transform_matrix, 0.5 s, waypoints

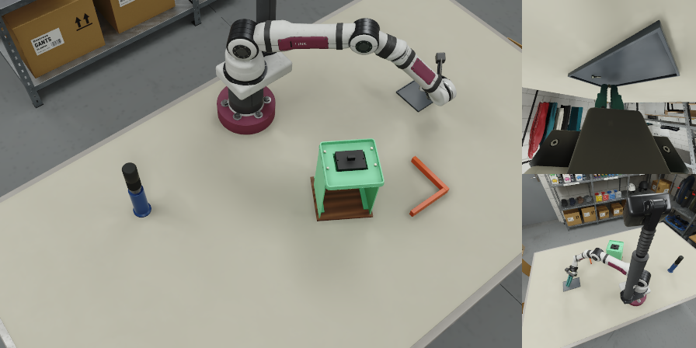R 252 502 786, -52 57 -64, -74 -67 0, 6. Camera 899 -643 2135, -43 33 -84, 61 79 0
matrix: 0.430 -0.741 -0.517 0.252 -0.475 -0.672 0.569 0.502 -0.768 0.001 -0.640 0.786; gripper: 0.006

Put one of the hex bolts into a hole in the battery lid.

matrix: 0.449 -0.721 -0.527 0.307 -0.733 -0.635 0.245 0.353 -0.512 0.276 -0.814 0.908; gripper: 0.000
